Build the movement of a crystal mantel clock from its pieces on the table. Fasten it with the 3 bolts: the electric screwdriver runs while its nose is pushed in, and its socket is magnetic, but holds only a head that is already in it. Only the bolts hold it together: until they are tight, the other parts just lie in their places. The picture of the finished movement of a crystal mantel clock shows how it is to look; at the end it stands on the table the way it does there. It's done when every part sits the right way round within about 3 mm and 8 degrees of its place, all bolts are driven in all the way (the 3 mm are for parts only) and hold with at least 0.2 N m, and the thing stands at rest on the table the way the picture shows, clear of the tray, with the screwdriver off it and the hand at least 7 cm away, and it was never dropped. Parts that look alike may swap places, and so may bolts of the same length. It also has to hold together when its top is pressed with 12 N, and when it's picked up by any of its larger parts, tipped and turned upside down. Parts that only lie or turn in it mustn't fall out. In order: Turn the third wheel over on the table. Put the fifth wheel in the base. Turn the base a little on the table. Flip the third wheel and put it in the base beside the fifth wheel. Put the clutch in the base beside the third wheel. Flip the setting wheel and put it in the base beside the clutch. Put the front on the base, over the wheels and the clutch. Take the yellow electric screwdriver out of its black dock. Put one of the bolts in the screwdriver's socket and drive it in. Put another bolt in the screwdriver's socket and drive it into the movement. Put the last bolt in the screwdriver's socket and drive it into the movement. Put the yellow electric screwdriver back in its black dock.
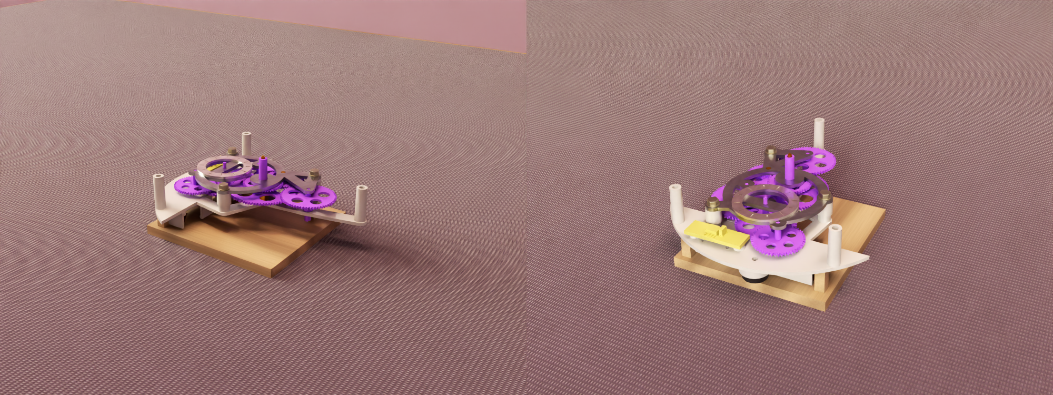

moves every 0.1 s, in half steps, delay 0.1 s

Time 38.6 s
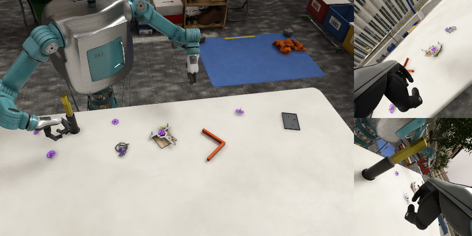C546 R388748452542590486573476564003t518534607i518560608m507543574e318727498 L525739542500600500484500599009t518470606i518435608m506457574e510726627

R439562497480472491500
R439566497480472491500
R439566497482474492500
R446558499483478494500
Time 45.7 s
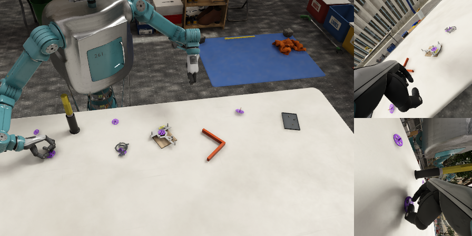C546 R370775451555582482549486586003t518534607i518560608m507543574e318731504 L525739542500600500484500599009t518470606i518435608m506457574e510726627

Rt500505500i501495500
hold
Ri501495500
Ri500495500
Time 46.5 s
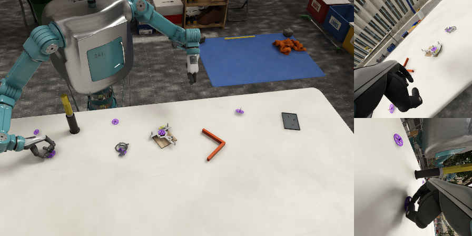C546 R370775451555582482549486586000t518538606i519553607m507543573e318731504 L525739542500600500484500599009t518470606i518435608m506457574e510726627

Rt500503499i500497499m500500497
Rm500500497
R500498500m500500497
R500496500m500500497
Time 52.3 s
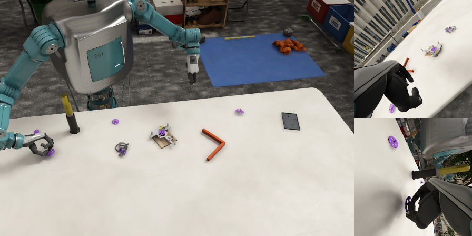C546 R370771451555582482549486586000t517538606i519552608m507544567e317730504 L525739542500600500484500599009t518470606i518435608m506457574e510726627

R500480500501500501500
R511470503503502503500
R528464506506506506500
R549466508507510510500
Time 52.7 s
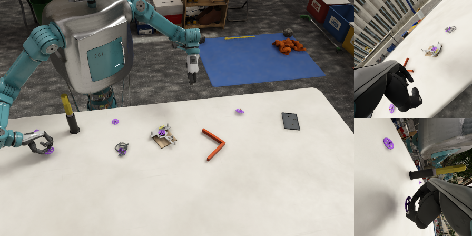C546 R371767452553583482550486585000t517538606i519552608m507544567e316729504 L525739542500600500484500599009t518470606i518435608m506457574e510726627

R565474510510512516500
R579482510509514519500
R587488511511516520500
R592498512512518522500
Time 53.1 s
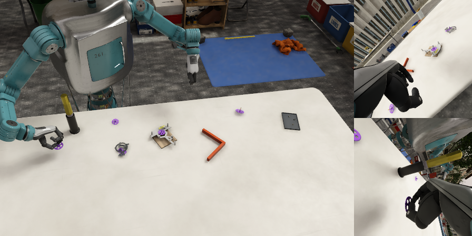C546 R386762454541590484560487579000t517538606i519552608m507544567e319729499 L525739542500600500484500599009t518470606i518435608m506457574e510726626

R590506511511520523500
R585516511509520521500
R578526509508518520500
R565534507505516517500
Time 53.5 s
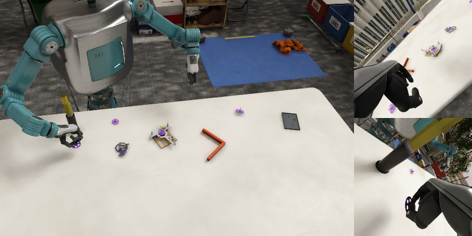C546 R403764457523596486572493569000t517538606i519552608m507544567e328731490 L525739542500600500484500599009t518470606i518435608m506457574e510726626

R548538507504512513500
R530534505504508507500
R518528502501504504500
R508522500
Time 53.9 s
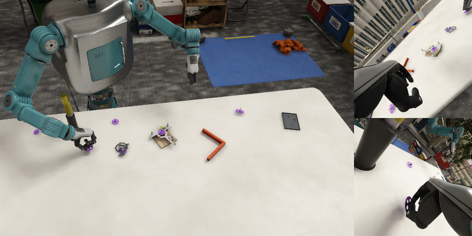C546 R412771458513598488578497563000t517538606i519552608m507544567e335734488 L525739542500600500484500599009t518470606i518435608m506457574e510726626

R503518500
R499512501
R497510500
hold
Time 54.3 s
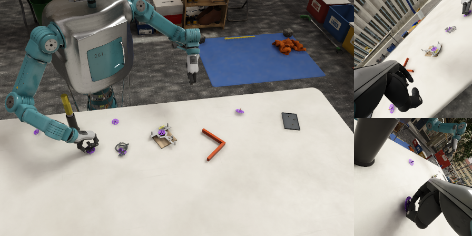C546 R413775458513598488578498563000t517538606i519552608m507544567e335734489 L525739542500600500484500599009t518470606i518435608m506457574e510726627

hold
hold
hold
hold
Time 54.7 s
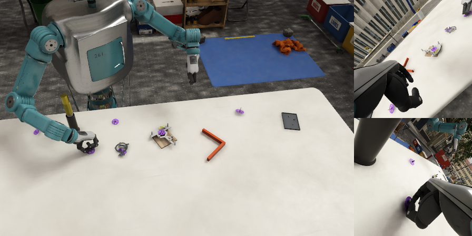C546 R413775458513598488578498563000t517538606i519552608m507544567e335734489 L525739542500600500484500599009t518470606i518435608m506457574e510726627

hold
hold
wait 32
Rt500501500
Ri500499500
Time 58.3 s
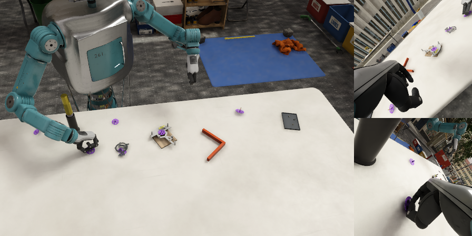C546 R413775458513598488578498563000t517538606i519552608m507544567e335734489 L525739542500600500484500599009t518470606i518435608m506457574e510726627

Rt500499500i500501500
Rt500498500i500502500
Rt500497500i500503500
Rt500496500i499507500m500500502
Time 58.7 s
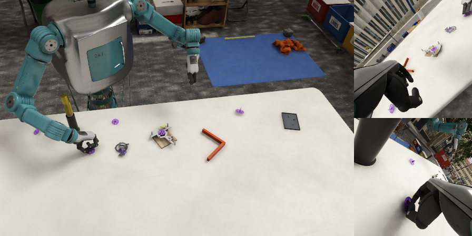C546 R413775458513598488578498563000t517536606i519554608m507543567e335734489 L525739542500600500484500599009t518470606i518435608m506457574e510726627

Rt500498500m500501503
Rm500500505
Rm499500505
R500498500
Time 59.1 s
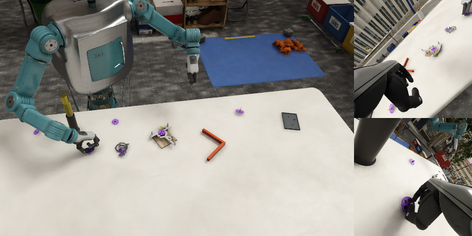C546 R413775458513598488578498563002t517534606i518560608m507543572e335734489 L525739542500600500484500599009t518470606i518435608m506457574e510726627

R500492500
R500484500m500500501
R500476500
R500464500
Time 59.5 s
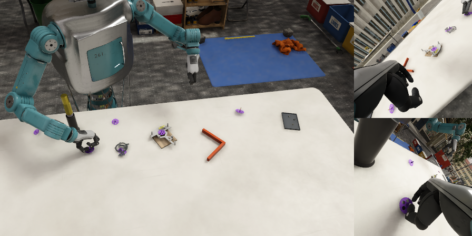C546 R413772458513598488578498563002t517534606i518560608m506543574e335734488 L525739542500600500484500599009t518470606i518435608m506457574e510726627

R499458499
R499472499
hold
hold
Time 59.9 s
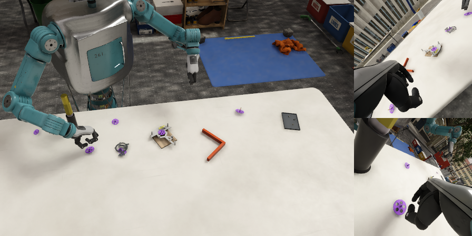C546 R412766458513598488578498563002t517534606i518560608m506543574e334732487 L525739542500600500484500599009t518470606i518435608m506457574e510726627

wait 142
R500498500
R500486500501498499500
R500472500500492497500
R497478500496482493500
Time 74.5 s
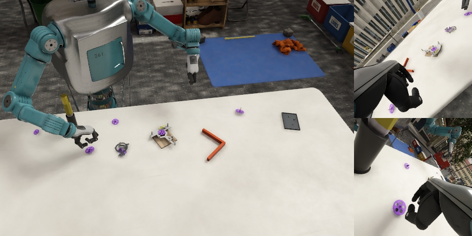C546 R412765458514598488577497564002t517534606i518560608m506543574e334731486 L525739542500600500484500599009t518470606i518435608m506457574e510726627

R494492506495472489500
R493504507495466486500
R494508506492464486500
R493510504492466486500
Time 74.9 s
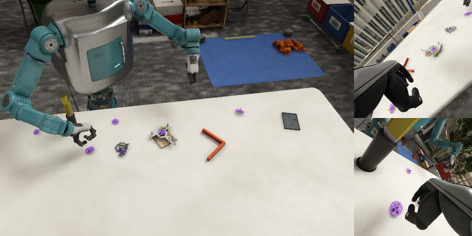C546 R412763459525596488561494579002t517534606i518560608m506543574e333730485 L525739542500600500484500599009t518470606i518435608m506457574e510726627

R493512504490466487500
R494514503490466487500
R494512503488468487500
R494512503488468487500
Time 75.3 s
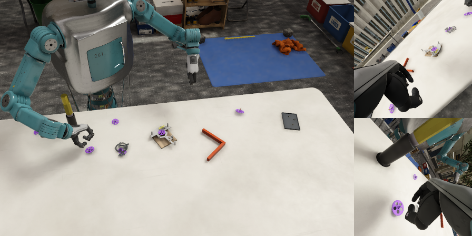C546 R411765460537592489539495592002t517534606i518560608m506543574e333730485 L525739542500600500484500599009t518470606i518435608m506457574e510726627

R496512501488468487500
R497512500486468486500
R497512500483470485500
R497512500485474487500
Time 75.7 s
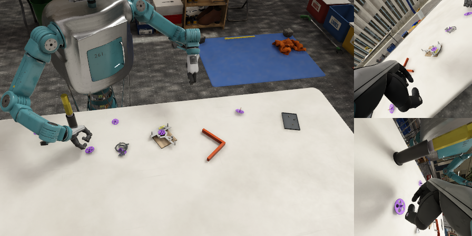C546 R411768460549586490516502599002t517534606i518560608m506543574e333730485 L525739542500600500484500599009t518470606i518435608m506457574e510726627

R499512501488478490500
R500514500490484493500
R501514499493488496500
R504514499
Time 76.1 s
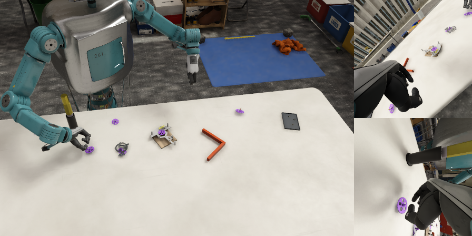C546 R411770460557582491502510599002t517534606i518560608m506543574e334730485 L525739542500600500484500599009t518470606i518435608m506457574e510726627

R504514499
R501510499
hold
hold
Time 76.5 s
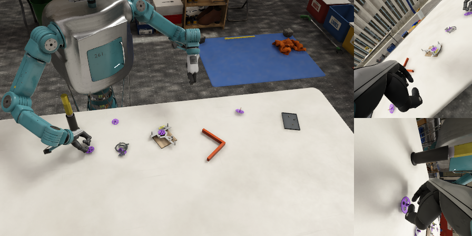C546 R411773460557582491501511599002t517534606i518560608m506543574e334731485 L525739542500600500484500599009t518470606i518435608m506457574e510726627

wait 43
R500502500
R503508500
R506512500499500501500e508508506
R504510499499502501500
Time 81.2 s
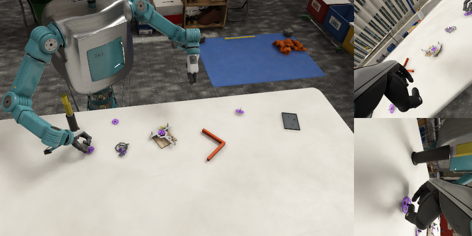C546 R412774460557582491500511599002t517534606i518560608m506543574e335732486 L525739542500600500484500599009t518470606i518435608m506457574e510726627

R503508500499502501500
R500506500
R500504500
R500502500
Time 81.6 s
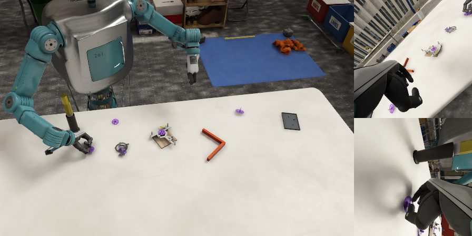C546 R412775460556582490501512599002t517534606i518560608m506543574e336732486 L525739542500600500484500599009t518470606i518435608m506457574e510726627

hold
Rt500503500i500497500
Rt500504500i500495500
hold
Ri501495500
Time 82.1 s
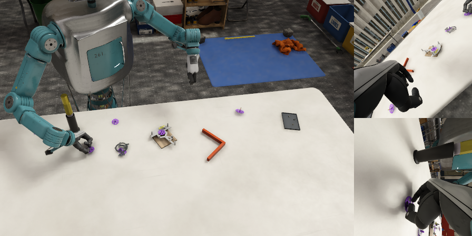C546 R412775460556582490501512599000t517537606i518557608m506543574e336732486 L525739542500600500484500599009t518470606i518435608m506457574e510726627

Rt500502501i501495500
hold
Rt500503500
Rt500500499i500499499
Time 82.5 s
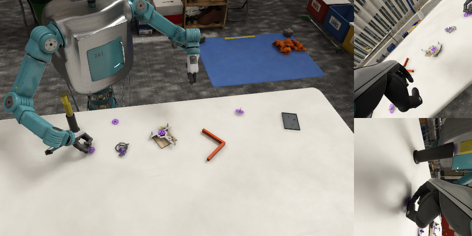C546 R412775460556582490501512599000t517539607i519553609m506543574e336732486 L525739542500600500484500599009t518470606i518435608m506457574e510726627

Rt500502498i500497498m500500499
R500500500m500500497
R500496500
R500492500t501503499i501497498m500500497
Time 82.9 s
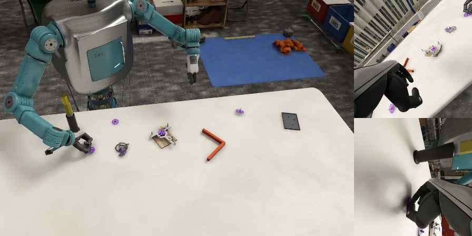C546 R412775460556582490501512599000t517538606i519552608m506543572e336732486 L525739542500600500484500599009t518470606i518435608m506457574e510726627

R500488500m500500497
R500484500m500500497
R501484501m500500497
R501490501
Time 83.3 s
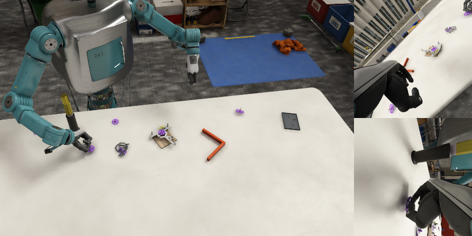C546 R412773460556582490501512599000t518538607i520552608m506543568e335731485 L525739542500600500484500599009t518470606i518435608m506457574e510726627

hold
hold
hold
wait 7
Rt500503498
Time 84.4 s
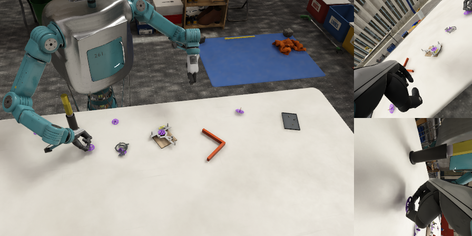C546 R412772460556582490501512599000t518538607i520552608m506543567e335731485 L525739542500600500484500599009t518470606i518435608m506457574e510726627

hold
hold
hold
hold
